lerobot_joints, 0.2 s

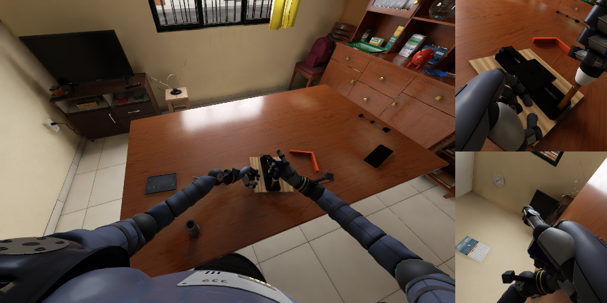R joints 23 40 -51 77 -8 55 149, 477 -91 193, -33 91 25, 94 33 4, 0, tips 65 96 78, 21 40 83, 5 37 78, -11 35 73, -28 41 73. L joints 20 14 -44 78 69 -32 14, 500 -75 36, -21 -79 -57, -97 26 0, 3, tips 17 -34 106, 18 -60 108, 6 -44 75, -10 -40 66, -21 -39 60. Torso joints 748. Base. Head 9 50. Camera 127 13 695, 63 10 -77, 16 -99 0
{"right_j1.pos": 23.5, "right_j2.pos": 39.6, "right_j3.pos": -51.4, "right_j4.pos": 77.2, "right_j5.pos": -8.4, "right_j6.pos": 54.7, "right_j7.pos": 148.6, "right_grip.pos": 0, "right_thumb_x.pos": 64.7, "right_thumb_y.pos": 96.4, "right_thumb_z.pos": 78.1, "right_index_x.pos": 21.1, "right_index_y.pos": 39.7, "right_index_z.pos": 82.9, "right_middle_x.pos": 4.6, "right_middle_y.pos": 37.2, "right_middle_z.pos": 78.1, "right_ring_x.pos": -11.0, "right_ring_y.pos": 35.0, "right_ring_z.pos": 73.2, "right_little_x.pos": -27.8, "right_little_y.pos": 41.4, "right_little_z.pos": 72.8, "left_j1.pos": 19.8, "left_j2.pos": 14.2, "left_j3.pos": -43.7, "left_j4.pos": 77.7, "left_j5.pos": 69.3, "left_j6.pos": -31.7, "left_j7.pos": 14.2, "left_grip.pos": 3, "left_thumb_x.pos": 17.5, "left_thumb_y.pos": -33.9, "left_thumb_z.pos": 106.3, "left_index_x.pos": 18.4, "left_index_y.pos": -60.1, "left_index_z.pos": 108.0, "left_middle_x.pos": 5.8, "left_middle_y.pos": -43.7, "left_middle_z.pos": 74.6, "left_ring_x.pos": -9.9, "left_ring_y.pos": -40.1, "left_ring_z.pos": 66.0, "left_little_x.pos": -21.1, "left_little_y.pos": -39.2, "left_little_z.pos": 59.6, "t1.pos": 748.1, "forward.pos": 0.0, "left.pos": 0.0, "turn_left.pos": 0.0, "pan.pos": 9.3, "tilt.pos": 50.0}

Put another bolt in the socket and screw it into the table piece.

{"right_j1.pos": 23.3, "right_j2.pos": 40.1, "right_j3.pos": -51.3, "right_j4.pos": 78.4, "right_j5.pos": -9.0, "right_j6.pos": 54.0, "right_j7.pos": 147.8, "right_grip.pos": 0, "right_thumb_x.pos": 64.3, "right_thumb_y.pos": 95.4, "right_thumb_z.pos": 79.7, "right_index_x.pos": 21.3, "right_index_y.pos": 39.6, "right_index_z.pos": 75.9, "right_middle_x.pos": 4.7, "right_middle_y.pos": 38.8, "right_middle_z.pos": 71.8, "right_ring_x.pos": -11.1, "right_ring_y.pos": 36.6, "right_ring_z.pos": 68.7, "right_little_x.pos": -27.7, "right_little_y.pos": 41.0, "right_little_z.pos": 70.9, "left_j1.pos": 19.8, "left_j2.pos": 14.3, "left_j3.pos": -43.7, "left_j4.pos": 77.9, "left_j5.pos": 69.2, "left_j6.pos": -31.7, "left_j7.pos": 14.3, "left_grip.pos": 3, "left_thumb_x.pos": 17.3, "left_thumb_y.pos": -34.6, "left_thumb_z.pos": 106.6, "left_index_x.pos": 18.4, "left_index_y.pos": -60.1, "left_index_z.pos": 107.3, "left_middle_x.pos": 5.7, "left_middle_y.pos": -43.9, "left_middle_z.pos": 74.7, "left_ring_x.pos": -9.9, "left_ring_y.pos": -40.2, "left_ring_z.pos": 66.1, "left_little_x.pos": -20.9, "left_little_y.pos": -39.1, "left_little_z.pos": 59.6, "t1.pos": 748.3, "forward.pos": 0.1, "left.pos": 0.0, "turn_left.pos": 0.0, "pan.pos": 9.2, "tilt.pos": 50.0}
